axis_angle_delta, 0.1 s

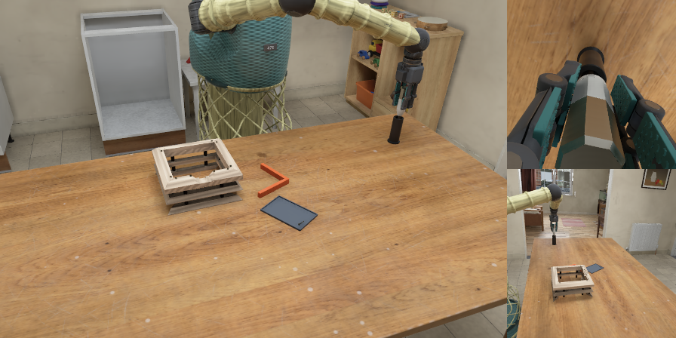R 643 330 169, 0 0 -100, 100 2 0, 31. Base. Camera 1705 -862 816, -74 39 -54, 46 89 1

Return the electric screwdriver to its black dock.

position: 0.0 -0.1 -1.2; rotation: 0.74 -0.62 -0.26 0.1; gripper: 2.2
base: 0.0 0.0 0.0
